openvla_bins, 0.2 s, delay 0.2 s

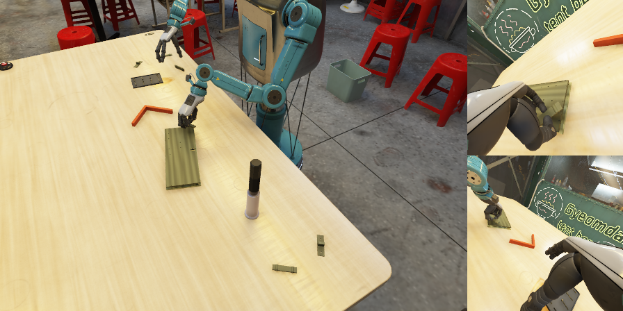R -294 -464 1452, 10 90 43, -64 39 -67, 96, tips 15 -12 123, 21 106 124, 4 106 125. L -181 -120 1247, -1 71 71, 54 -59 60, 3, tips 18 -34 106, 19 -58 108, 7 -45 63. Base. Camera 833, 1 -71 -71

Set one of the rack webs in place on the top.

128 128 128 128 128 128 255 128 128 128 128 128 128 128 128 128 126 131 131 136 124 142 0 128 128 128 128 128 128 128 128 128 128 128 128
